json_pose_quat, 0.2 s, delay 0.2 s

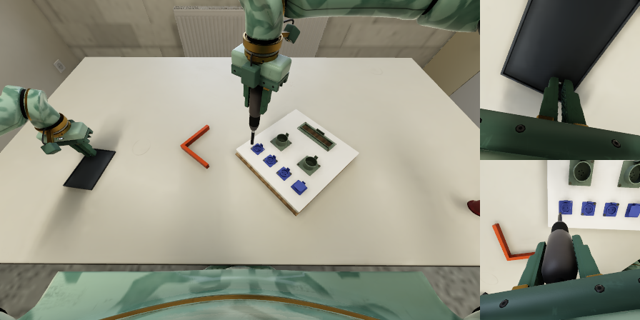R 515 -39 220, 0 0 -100, -57 -82 0, 34. L 510 519 18, 0 1 -100, -16 99 1, 7. Base. Head 0 58. Camera 171 0 514, 53 0 -85, 0 -100 0
{"right": {"position": [0.515, -0.039, 0.220], "rotation": [0.002, -0.954, 0.301, 0.000], "gripper": 0.034}, "left": {"position": [0.510, 0.519, 0.018], "rotation": [0.003, -0.079, 0.997, 0.005], "gripper": 0.007}, "base": [0.000, 0.000, 0.000], "head": [0.000, 1.013]}

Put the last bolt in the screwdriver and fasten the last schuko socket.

{"right": {"position": [0.515, -0.039, 0.222], "gripper": 0.000}, "left": {"position": [0.507, 0.516, 0.017], "rotation": [0.002, -0.079, 0.997, -0.001], "gripper": 0.011}}
